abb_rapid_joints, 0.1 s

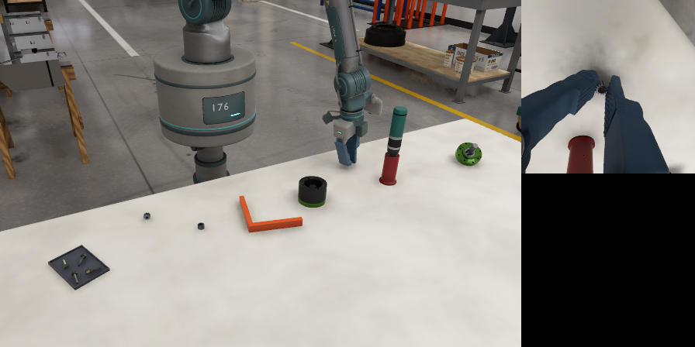R joints -27 57 105 27 19 -20, 481 270 21, -5 14 -99, -34 93 15, 15. Torso joints 255. Base. Camera 1380 -499 635, -77 40 -50, 46 89 1
MoveAbsJ [-26.9,56.7,104.8,27.4,19.4,-19.6], vmax, fine, tool0;
g_MoveTo 14.7;
Set_torso [255.0];
Set_base [0.0,0.0,0.0];

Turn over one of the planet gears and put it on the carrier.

MoveAbsJ [-26.8,56.2,104.9,26.7,20.0,-18.8], vmax, fine, tool0;
g_MoveTo 9.4;
